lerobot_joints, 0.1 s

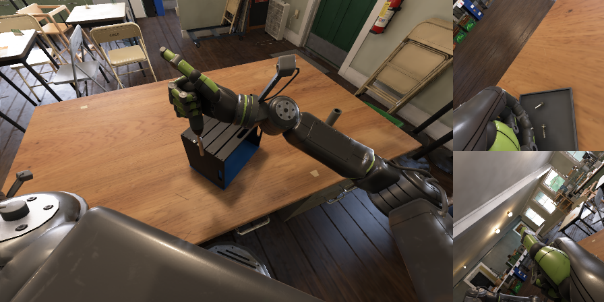R joints 66 10 -70 106 138 -21 24, 265 213 430, -81 57 11, 58 80 16, 0, tips 64 95 80, 22 35 62, 5 32 57, -11 29 54, -28 42 70. L joints 60 120 -126 100 39 -35 129, 5 686 5, 3 -8 -100, 28 -96 9, 0, tips 17 -40 106, 19 -53 107, 7 -43 68, -10 -42 60, -21 -41 54. Torso joints 408. Base. Camera 89 30 608, 56 20 -81, 35 -94 0
{"right_j1.pos": 66.3, "right_j2.pos": 10.4, "right_j3.pos": -70.1, "right_j4.pos": 105.7, "right_j5.pos": 137.6, "right_j6.pos": -21.4, "right_j7.pos": 24.1, "right_grip.pos": 0, "right_thumb_x.pos": 64.4, "right_thumb_y.pos": 95.0, "right_thumb_z.pos": 80.0, "right_index_x.pos": 21.7, "right_index_y.pos": 34.6, "right_index_z.pos": 62.4, "right_middle_x.pos": 5.5, "right_middle_y.pos": 32.0, "right_middle_z.pos": 57.4, "right_ring_x.pos": -11.2, "right_ring_y.pos": 29.0, "right_ring_z.pos": 53.6, "right_little_x.pos": -28.3, "right_little_y.pos": 42.2, "right_little_z.pos": 69.7, "left_j1.pos": 60.4, "left_j2.pos": 120.0, "left_j3.pos": -126.0, "left_j4.pos": 99.6, "left_j5.pos": 38.9, "left_j6.pos": -34.7, "left_j7.pos": 129.2, "left_grip.pos": 0, "left_thumb_x.pos": 17.3, "left_thumb_y.pos": -39.8, "left_thumb_z.pos": 105.6, "left_index_x.pos": 19.0, "left_index_y.pos": -53.2, "left_index_z.pos": 107.2, "left_middle_x.pos": 6.8, "left_middle_y.pos": -43.4, "left_middle_z.pos": 67.7, "left_ring_x.pos": -9.6, "left_ring_y.pos": -41.5, "left_ring_z.pos": 59.5, "left_little_x.pos": -21.2, "left_little_y.pos": -40.6, "left_little_z.pos": 54.0, "t1.pos": 408.1, "forward.pos": 0.0, "left.pos": 0.0, "turn_left.pos": 0.0}

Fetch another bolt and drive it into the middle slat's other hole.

{"right_j1.pos": 66.5, "right_j2.pos": 10.5, "right_j3.pos": -70.2, "right_j4.pos": 105.7, "right_j5.pos": 137.6, "right_j6.pos": -21.5, "right_j7.pos": 24.1, "right_grip.pos": 0, "right_thumb_x.pos": 63.9, "right_thumb_y.pos": 95.2, "right_thumb_z.pos": 80.0, "right_index_x.pos": 21.7, "right_index_y.pos": 35.7, "right_index_z.pos": 61.7, "right_middle_x.pos": 5.4, "right_middle_y.pos": 35.3, "right_middle_z.pos": 56.1, "right_ring_x.pos": -11.5, "right_ring_y.pos": 31.8, "right_ring_z.pos": 51.0, "right_little_x.pos": -28.3, "right_little_y.pos": 42.2, "right_little_z.pos": 68.5, "left_j1.pos": 58.3, "left_j2.pos": 121.7, "left_j3.pos": -123.1, "left_j4.pos": 101.1, "left_j5.pos": 40.6, "left_j6.pos": -35.0, "left_j7.pos": 127.3, "left_grip.pos": 0, "left_thumb_x.pos": 17.5, "left_thumb_y.pos": -41.0, "left_thumb_z.pos": 104.6, "left_index_x.pos": 18.9, "left_index_y.pos": -52.2, "left_index_z.pos": 106.7, "left_middle_x.pos": 6.7, "left_middle_y.pos": -43.3, "left_middle_z.pos": 68.4, "left_ring_x.pos": -9.6, "left_ring_y.pos": -41.7, "left_ring_z.pos": 59.3, "left_little_x.pos": -20.9, "left_little_y.pos": -40.6, "left_little_z.pos": 54.0, "t1.pos": 408.2, "forward.pos": 0.1, "left.pos": -0.1, "turn_left.pos": 0.0}
